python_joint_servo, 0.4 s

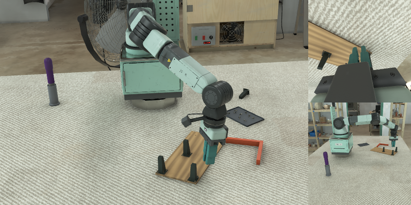R joints 1 81 51 59 -67 67 -54, 596 166 60, 3 -11 -99, 97 26 0, 11. Camera 1819 -7 840, -91 0 -42, 3 100 -4
arm.servo_j([0.016, 1.417, 0.892, 1.036, -1.162, 1.165, -0.947])
arm.gripper.move(0.011)

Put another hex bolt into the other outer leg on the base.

arm.servo_j([0.169, 1.408, 1.009, 1.292, -1.062, 1.004, -0.787])
